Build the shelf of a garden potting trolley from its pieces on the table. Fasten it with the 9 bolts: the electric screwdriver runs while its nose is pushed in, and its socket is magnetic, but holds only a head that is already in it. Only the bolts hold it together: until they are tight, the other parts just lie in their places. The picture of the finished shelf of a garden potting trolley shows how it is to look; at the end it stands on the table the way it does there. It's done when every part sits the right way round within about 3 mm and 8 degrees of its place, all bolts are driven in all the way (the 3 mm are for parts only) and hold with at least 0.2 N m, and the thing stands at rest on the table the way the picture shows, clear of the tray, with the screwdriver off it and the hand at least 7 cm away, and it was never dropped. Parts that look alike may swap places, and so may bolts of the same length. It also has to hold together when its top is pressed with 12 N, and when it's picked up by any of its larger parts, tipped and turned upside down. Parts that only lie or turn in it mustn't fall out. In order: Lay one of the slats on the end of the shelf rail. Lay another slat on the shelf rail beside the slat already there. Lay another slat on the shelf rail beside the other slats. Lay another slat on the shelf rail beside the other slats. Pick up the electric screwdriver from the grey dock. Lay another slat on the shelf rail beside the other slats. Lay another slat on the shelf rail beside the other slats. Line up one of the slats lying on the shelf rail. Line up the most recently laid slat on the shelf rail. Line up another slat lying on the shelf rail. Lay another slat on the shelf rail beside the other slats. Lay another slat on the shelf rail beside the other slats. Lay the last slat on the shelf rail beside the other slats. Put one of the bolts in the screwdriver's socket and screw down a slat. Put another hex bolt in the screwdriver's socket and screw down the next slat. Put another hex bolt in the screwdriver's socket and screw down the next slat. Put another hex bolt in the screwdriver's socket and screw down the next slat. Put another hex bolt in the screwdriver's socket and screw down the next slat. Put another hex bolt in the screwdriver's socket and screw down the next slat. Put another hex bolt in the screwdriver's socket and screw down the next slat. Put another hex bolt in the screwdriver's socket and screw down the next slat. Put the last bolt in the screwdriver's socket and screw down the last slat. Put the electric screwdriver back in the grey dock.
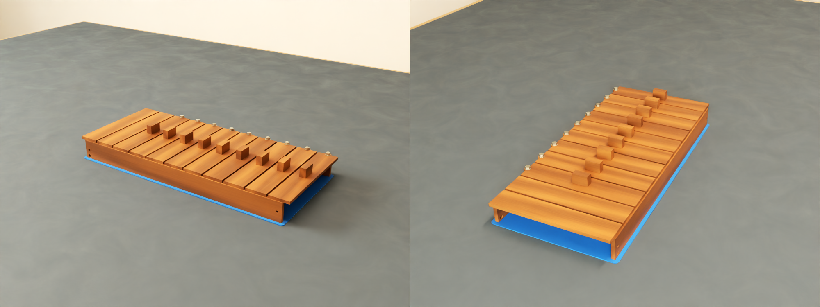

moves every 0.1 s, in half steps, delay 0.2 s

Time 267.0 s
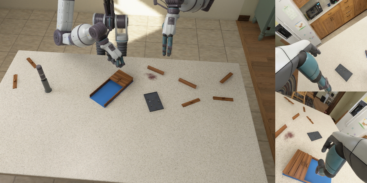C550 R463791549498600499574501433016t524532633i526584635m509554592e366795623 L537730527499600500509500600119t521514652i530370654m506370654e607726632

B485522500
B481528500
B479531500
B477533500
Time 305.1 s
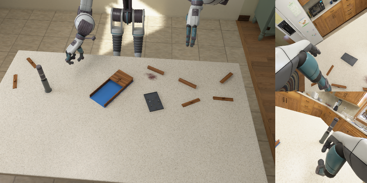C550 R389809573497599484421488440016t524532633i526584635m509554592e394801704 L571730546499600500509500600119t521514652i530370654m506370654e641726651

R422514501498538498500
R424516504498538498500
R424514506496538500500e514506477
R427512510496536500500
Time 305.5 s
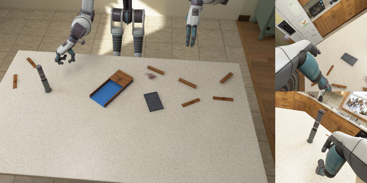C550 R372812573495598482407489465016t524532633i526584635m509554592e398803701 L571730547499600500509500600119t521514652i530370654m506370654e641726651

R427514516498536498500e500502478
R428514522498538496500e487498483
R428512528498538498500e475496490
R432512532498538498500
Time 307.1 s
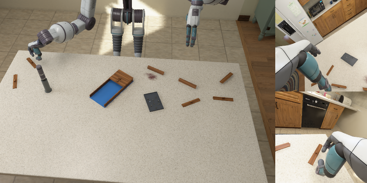C550 R311823600485598485428500570016t524532633i526584635m509554592e398804683 L571730547499600500509500600119t521514652i530370654m506370654e641726651

R491538507e500500500
R500526500
R500512500
R500502500
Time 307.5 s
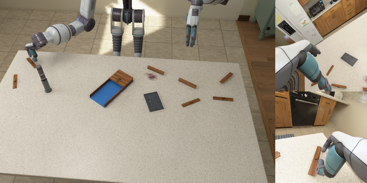C550 R304830604484598486439501579016t524532633i526584635m509554592e397803680 L571730546499600500509500600119t521514652i530370654m506370654e641726651

hold
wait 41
R498502500
R494510501
R488518501500498500500
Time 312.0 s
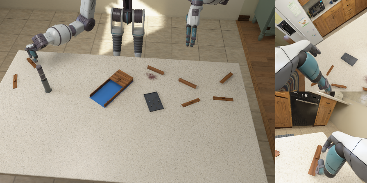C550 R304832604483598486438500579016t524532633i526584635m509554592e398803681 L571730546499600500509500600119t521514652i530370654m506370654e641726651

R484524501
R486526501
R492524499
R496518496
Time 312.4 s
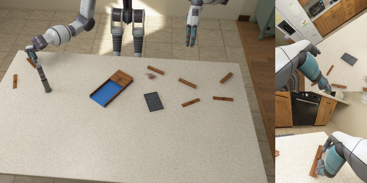C550 R302835605483598486438500578016t524532633i526584635m509554592e397803681 L571730546499600500509500600119t521514652i530370654m506370654e641726651

R498510498
hold
hold
Rt500502500i500498500
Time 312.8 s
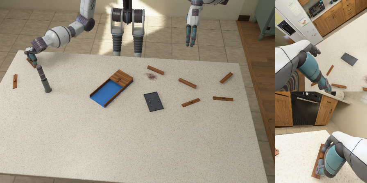C550 R300839604483598486438500578016t524532633i526584635m509554592e397803680 L571730546499600500509500600119t521514652i530370654m506370654e641726651

Rt500505500i500495500
hold
Ri501495500
Rt500502500i501495500
Ri501495500
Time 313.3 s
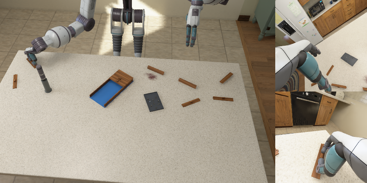C550 R300839604483598486438500578010t524536633i526579635m509554592e397803680 L571730546499600500509500600119t521514652i530370654m506370654e641726651

Rt500502500i500495500
Rt500503500i500495500
Rt500499500i500499500
Rt500501499i500498499
R500498500t501503498i501497497m500500497
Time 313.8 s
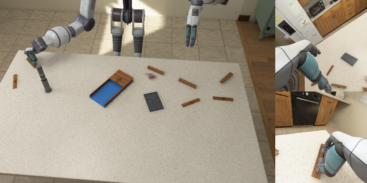C550 R300839604483598486438500578005t524538634i527573636m509554592e397803681 L571730547499600500509500600119t521514652i530370654m506370654e641726651

R500486500t501505498i501495497m500499496
R500468500
R500448500t500506498i501495498m500500496e486496499
R498442500m500500496
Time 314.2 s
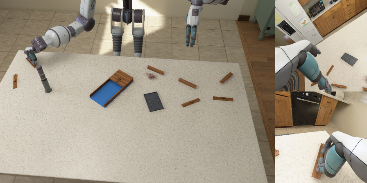C550 R300837604483598486438500578004t524539633i527573635m509553589e397803680 L571730546499600500509500600119t521514652i530370654m506370654e641726651

R498452500m500500496
R500472500m500500496
R500488498m500500496
Rm500500496
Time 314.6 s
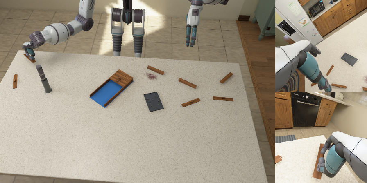C550 R300826604483598486438500578003t524539632i527573635m509553585e394802680 L571730547499600500509500600119t521514652i530370654m506370654e641726651

R500500500m500501497
hold
Rm500502499
Rm500502499
hold
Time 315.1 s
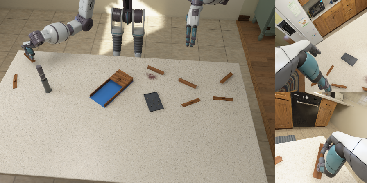C550 R300826604483598486438500578004t524539632i527573635m509555579e394802679 L571730547499600500509500600119t521514652i530370654m506370654e641726651

Rt501505499
hold
hold
hold
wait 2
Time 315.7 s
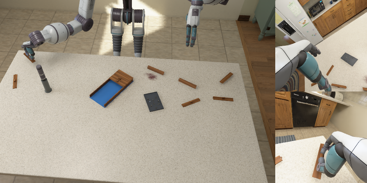C550 R300826604483598486438500578005t524539633i527573635m509556579e394802679 L571730546499600500509500600119t521514652i530370654m506370654e641726651

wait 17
R506500497500496500500
R514500495500492500500
R525498490500484500500
R539498485500476500500
R551498482500470502500e512504545
R558498479500466502500t502505498
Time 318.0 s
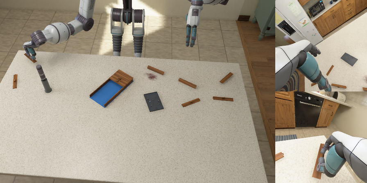C550 R303825603484598485433500574005t524539633i527573635m509556579e395803681 L571730546499600500509500600119t521514652i530370654m506370654e641726651

R558498479500464500500
R560498477500462500500
R560498477500462500500e506498548
R560498479500462500500t500505498
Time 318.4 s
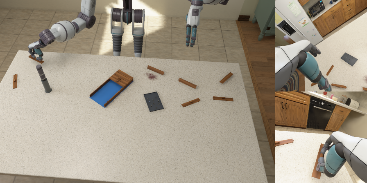C550 R315825599487598482417499555005t525539633i527573635m509556579e398804691 L571730547499600500509500600119t521514652i530370654m506370654e641726651

R560498479500462498500
R558498479500464498500e496494543
R558498477498464500500
R560498477498462500500
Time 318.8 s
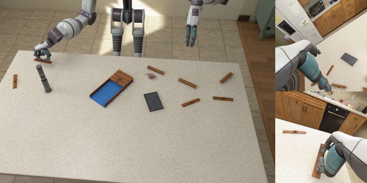C550 R329825593492598480404498529004t525539633i527573635m509556579e399803701 L571730547499600500509500600119t521514652i530370654m506370654e641726651

R562498477500462500500
R562498475500464500500e480492530
R560498475500464498500
R558498475500462498500
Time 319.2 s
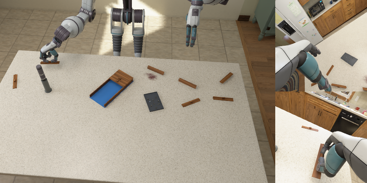C550 R342824588497598479400498502004t524539633i527573635m509556579e398801708 L571730547499600500509500600119t521514652i530370654m506370654e641726651

R558496473498462498500
R560498475500462500500
R560498477500462500500e467486515
R560496477500464498500
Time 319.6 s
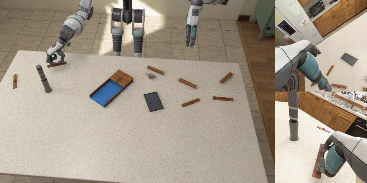C550 R356823583503598479403498474004t524540633i527573635m509556579e393800713 L571730546499600500509500600119t521514652i530370654m506370654e641726651

R558496475500464498500
R558498473500462498500
R558498475500462498500e458484498
R560498475498462500500
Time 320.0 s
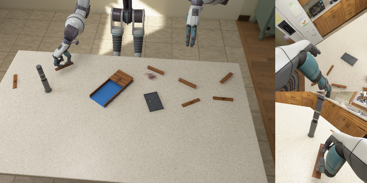C550 R369823578508598482414497449004t524540633i527573635m509556579e387797714 L571730547499600500509500600119t521514652i530370654m506370654e641726651

R560498475498462500500
R558498475500464498500
R558496473500464498500
R558496473500462498500
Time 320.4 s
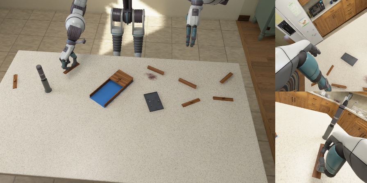C550 R383823572512598485432497427004t524540633i527573635m509556579e379794713 L571730547499600500509500600119t521514652i530370654m506370654e641726651

R560498473500462498500e455484466
R560498473500462500500
R558496473500464500500
R558496473502464498500
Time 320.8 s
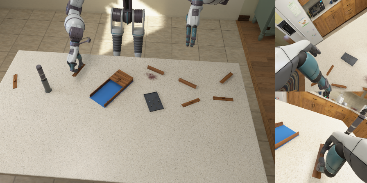C550 R396822567515598489455497411004t524540633i527573635m509556579e371792707 L571730546499600500509500600119t521514652i530370654m506370654e641726651

R560496473502462498500
R558498473500462498500
R558498473500464498500
R560496475500464498500
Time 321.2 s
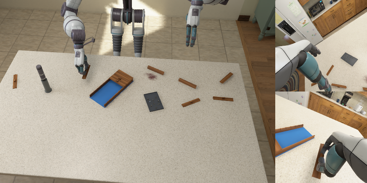C550 R410821562517598495481498402004t524540633i527573635m509556579e364789697 L571730547499600500509500600119t521514652i530370654m506370654e641726651

R560496473500462500500
R560496473502462500500
R560496471502464498500
R560496471500464498500
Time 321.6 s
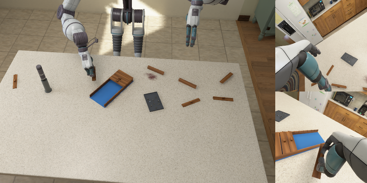C550 R423821557517599500509498400004t524540633i527573635m509556579e360787684 L571730547499600500509500600119t521514652i530370654m506370654e641726651

R560496473500462500500
R562496473502462500500
R562496471502464498500
R562496471500464498500
